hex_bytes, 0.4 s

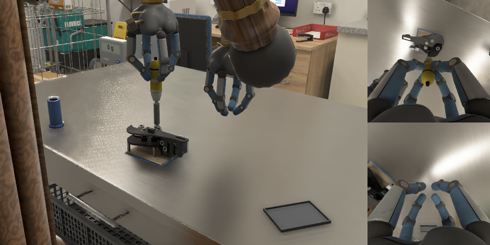R 131 381 1060, 0 100 -1, 88 0 -47, 28, tips 0 -24 179, 23 0 179, 0 23 179, -24 0 179. L -73 271 1014, 3 100 0, -92 3 -39, 23, tips 0 21 178, 22 -7 177, -6 -22 177, -20 5 177. Base. Camera 488, 0 37 93, 100 -1 0

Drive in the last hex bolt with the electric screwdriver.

800800800800800800DC08008008008008008008008008008008008007F2801809800800800F4E800800800800800800800800800800800800800800800
